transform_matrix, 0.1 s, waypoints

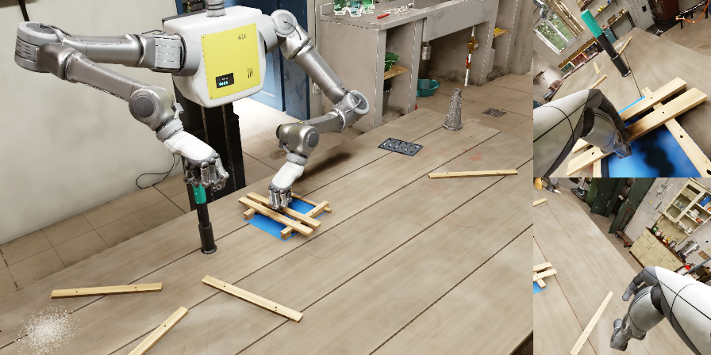R 577 -402 304, 0 0 -100, 91 42 0, 22, tips 15 24 122, 17 78 123, 7 47 81, -11 43 71. L 452 -88 42, 0 0 -100, -21 98 0, 0, tips 18 -40 122, 19 -60 124, 7 -47 80, -11 -43 71. Base. Camera 1450 -845 876, -71 50 -50, 61 79 -7
right matrix: -0.418 0.909 0.002 0.577 0.909 0.418 0.002 -0.402 0.001 0.003 -1.000 0.304; gripper: 0.022; thumb: 0.015 0.024 0.122; index: 0.017 0.078 0.123; middle: 0.007 0.047 0.081; ring: -0.011 0.043 0.071
left matrix: -0.978 -0.211 -0.004 0.452 -0.211 0.978 -0.003 -0.088 0.004 -0.002 -1.000 0.042; gripper: 0.000; thumb: 0.018 -0.040 0.122; index: 0.019 -0.060 0.124; middle: 0.007 -0.047 0.080; ring: -0.011 -0.043 0.071
base: 0.000 0.000 0.000

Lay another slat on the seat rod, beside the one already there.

right matrix: -0.417 0.909 0.002 0.577 0.909 0.417 0.005 -0.402 0.004 0.004 -1.000 0.304; gripper: 0.021; thumb: 0.016 0.024 0.122; index: 0.017 0.078 0.124; ring: -0.011 0.043 0.072
left matrix: -0.978 -0.210 -0.004 0.452 -0.210 0.978 -0.003 -0.087 0.005 -0.003 -1.000 0.040; thumb: 0.019 -0.044 0.122; index: 0.020 -0.056 0.124
base: 0.000 0.001 0.000
